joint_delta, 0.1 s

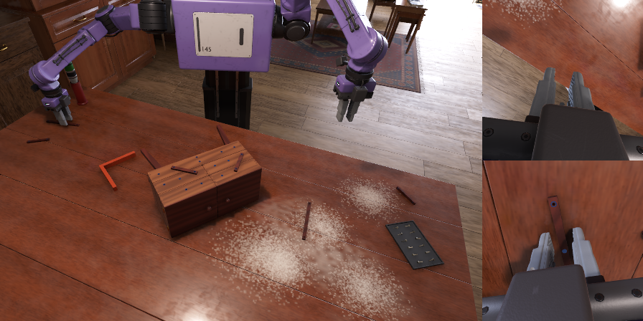R joints 109 134 56 97 -81 -86 -87, 161 -658 25, -1 0 -100, 99 -14 -1, 26. L joints 157 -11 -29 117 42 -59 -18, 419 379 273, 0 0 -100, 12 -99 0, 20. Torso joints 761. Base. Camera 1167 74 785, -73 0 -69, -2 100 3

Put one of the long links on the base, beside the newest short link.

R508499485487492514483500 B500500500
